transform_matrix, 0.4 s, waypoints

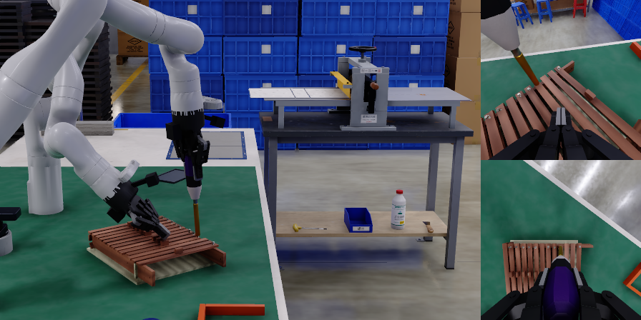R 506 -44 225, 7 4 -100, 57 -82 1, 34. L 428 -86 86, 71 0 -70, -9 -99 -9, 0. Camera 585 -1731 669, 2 97 -24, 100 -2 0
right matrix: 0.817 0.571 0.075 0.506 0.570 -0.821 0.040 -0.044 0.084 0.010 -0.996 0.225; gripper: 0.034
left matrix: 0.695 -0.089 0.714 0.428 -0.125 -0.992 -0.003 -0.086 0.709 -0.087 -0.700 0.086; gripper: 0.000

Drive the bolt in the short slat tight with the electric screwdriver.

right matrix: 0.819 0.571 0.061 0.510 0.570 -0.821 0.037 -0.042 0.071 0.004 -0.997 0.225; gripper: 0.024
left matrix: 0.698 -0.093 0.711 0.428 -0.130 -0.991 -0.002 -0.086 0.705 -0.091 -0.704 0.084
